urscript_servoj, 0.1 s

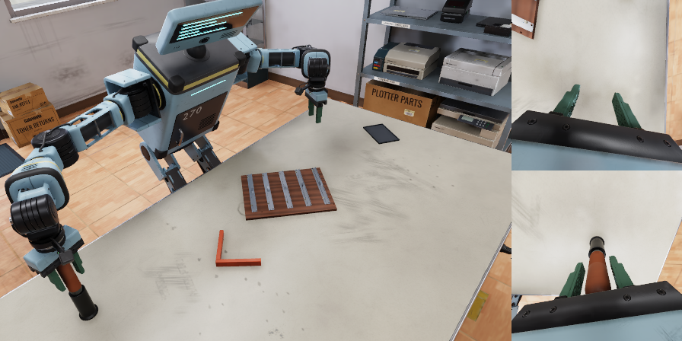R joints 123 77 -88 53 87 -94 -38, 446 -721 147, 0 0 -100, 25 -97 0, 46. L joints 95 67 -57 122 87 -103 112, 424 330 133, -1 0 -100, -86 51 1, 60. Torso joints 355. Base. Camera 1190 -808 851, -57 58 -59, 74 67 -5
servoj([2.1549, 1.3430, -1.5286, 0.9301, 1.5220, -1.6481, -0.6676]) # right
rq_move(149) # right
servoj([1.6585, 1.1706, -0.9943, 2.1341, 1.5151, -1.7949, 1.9466]) # left
rq_move(116) # left
set_torso([0.355])
set_base([0.000, 0.000, 0.0000])

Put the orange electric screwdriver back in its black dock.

servoj([2.1548, 1.3431, -1.5292, 0.9299, 1.5212, -1.6478, -0.6668]) # right
rq_move(126) # right
rq_move(118) # left
